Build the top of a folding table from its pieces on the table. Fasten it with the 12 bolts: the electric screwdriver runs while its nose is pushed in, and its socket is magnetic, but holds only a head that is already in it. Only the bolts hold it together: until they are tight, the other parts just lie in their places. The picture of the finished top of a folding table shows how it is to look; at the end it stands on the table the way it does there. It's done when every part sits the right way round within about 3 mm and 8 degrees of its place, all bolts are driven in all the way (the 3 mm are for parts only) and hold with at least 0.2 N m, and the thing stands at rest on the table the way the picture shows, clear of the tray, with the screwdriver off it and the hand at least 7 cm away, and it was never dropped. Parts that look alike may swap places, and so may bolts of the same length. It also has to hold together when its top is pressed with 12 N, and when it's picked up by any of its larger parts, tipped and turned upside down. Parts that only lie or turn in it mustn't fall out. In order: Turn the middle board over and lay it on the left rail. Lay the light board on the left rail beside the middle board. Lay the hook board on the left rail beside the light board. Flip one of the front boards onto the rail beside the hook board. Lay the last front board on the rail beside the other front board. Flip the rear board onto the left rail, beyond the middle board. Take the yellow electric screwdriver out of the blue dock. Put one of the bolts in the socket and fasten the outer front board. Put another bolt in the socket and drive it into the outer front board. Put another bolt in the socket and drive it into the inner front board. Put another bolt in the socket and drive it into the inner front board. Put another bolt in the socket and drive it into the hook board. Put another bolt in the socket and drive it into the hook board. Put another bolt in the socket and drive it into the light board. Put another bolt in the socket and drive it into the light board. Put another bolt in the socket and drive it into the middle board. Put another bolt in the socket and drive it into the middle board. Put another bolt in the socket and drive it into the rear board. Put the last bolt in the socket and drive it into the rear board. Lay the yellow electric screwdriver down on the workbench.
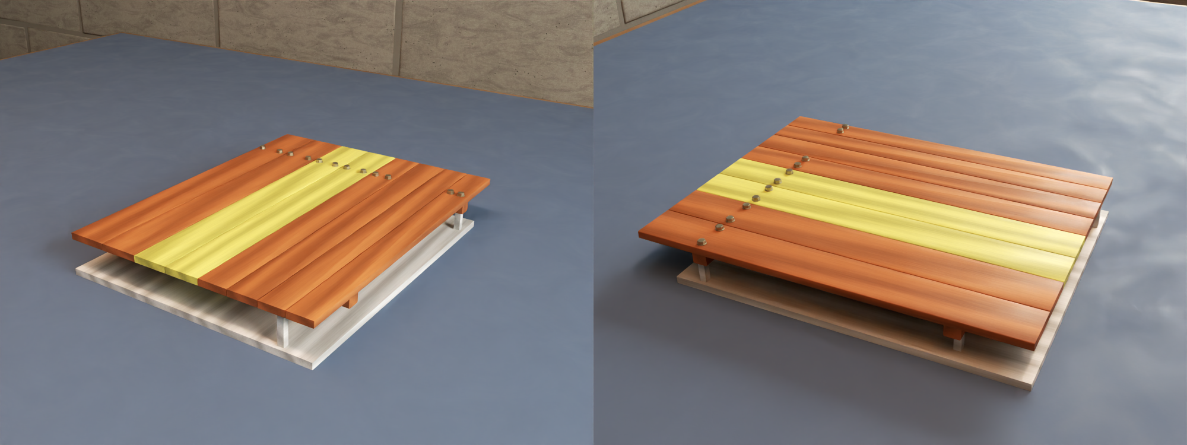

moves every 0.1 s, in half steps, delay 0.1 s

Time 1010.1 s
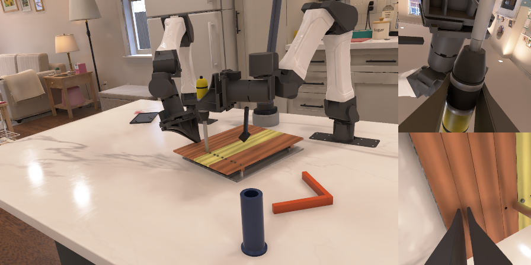C519 R492587498528592471553460425008 L492560477411505546454509411031

L524600510
hold
L523600511
L523602511
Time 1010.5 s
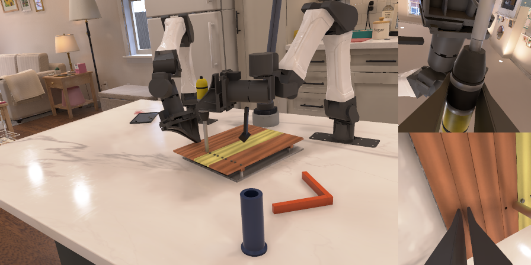C519 R492587498528592471553460425008 L492560477411505546454509411031

hold
hold
hold
L524602510
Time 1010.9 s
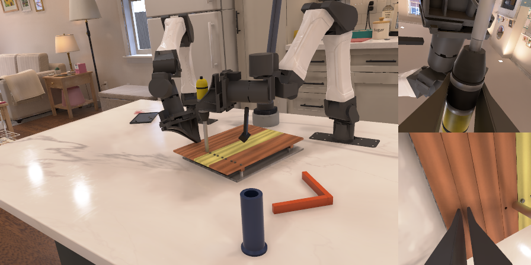C519 R492587498528592471553460425008 L492560477411505546454509411031

hold
hold
hold
L523604511
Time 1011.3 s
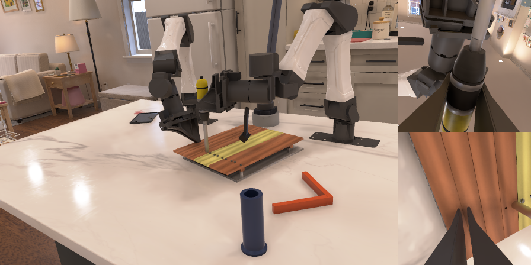C519 R492587498528592471553460425008 L492560477411505546454509411031

hold
L525602508520496463500
hold
L527602510520498463500
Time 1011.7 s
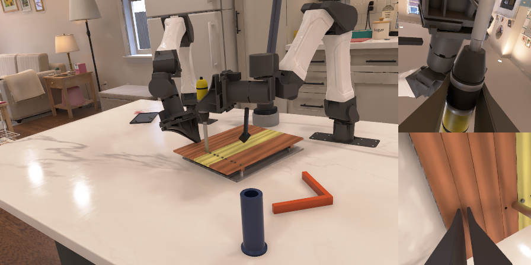C519 R492587498528592471553460425008 L492560477411505546455509411031

L525602511
hold
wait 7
L521582510517500469500
L516556507513500479500
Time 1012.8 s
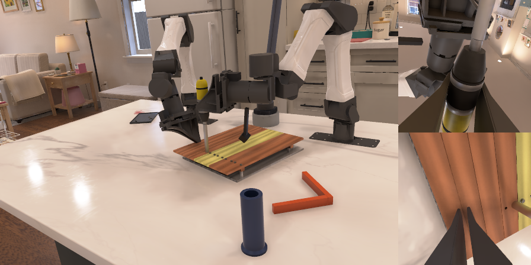C519 R492587498528592471553460425008 L492560476411505546455509411031

L510534507508500486500
L506512506503500494500
L503492500497500500500
L499470499493500507500
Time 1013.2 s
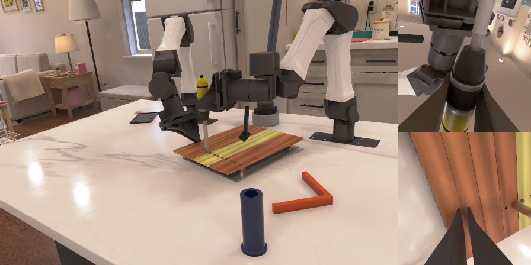C519 R492587498528592471553460425008 L492559477412504547454508412031

L496456496490500513500
L494442494489500517500
L492432497486502520500
L490420499484502524500
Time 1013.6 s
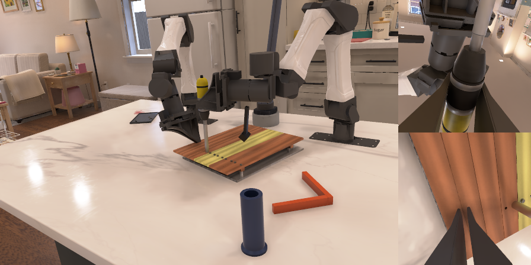C519 R492587498528592471553460425008 L492558477412503547454508412031

L490408496483502528500
L492398494479502533500
L492392494477502537500
L494408500480502531500
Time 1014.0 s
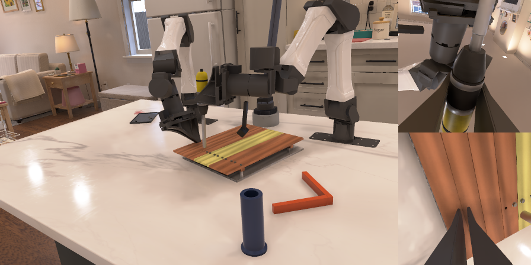C519 R492587498528592471553460425008 L491552476412500547453502412031

L494438500487500518500
L496464499494498506500
L499478496500498500500
L499480496501498499500
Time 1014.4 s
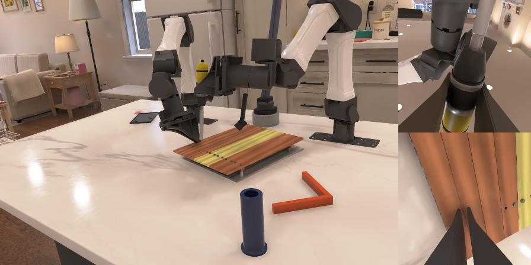C519 R492587498528592471553460425008 L491549477412499547453500412031

L497474497499500501500
hold
L494460497
hold
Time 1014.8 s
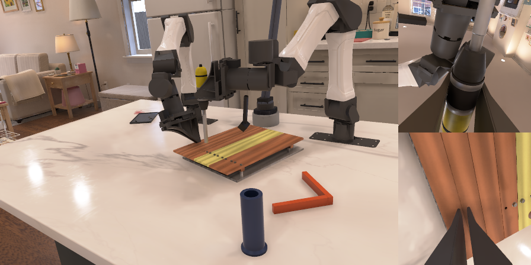C519 R492587498528592471553460425008 L492551477412503548453508412031

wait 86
R497542517513500504500 L494458497
R497538514 L496456499
R497532511510500504500 L503452508486500517500
R499524507506500503500 L509450525482504518500
R499512504504500501500 L518450547479508521500
R496498504501502501500 L526452562475510523500
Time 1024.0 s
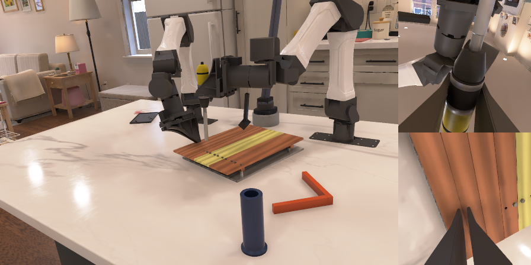C519 R492587498529591471553460425008 L493549480413503549452504413031

R487486507501504501500 L535458581470514527500
R475474514500506503500 L543462593465516530500
R453468524501512504500 L543472602460518534500
R436470533500518506506 L537478605459520538500
